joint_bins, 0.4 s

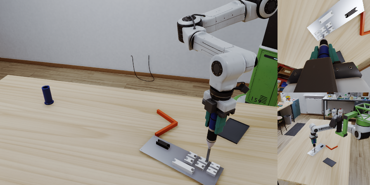R joints 24 79 -90 98 79 -91 84, 871 172 191, 1 0 -100, -19 -98 0, 33. Torso joints 448. Base. Camera 1478 479 721, -56 -64 -53, -75 66 0

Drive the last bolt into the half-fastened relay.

128 126 127 128 126 129 128 40 128 128 128 128
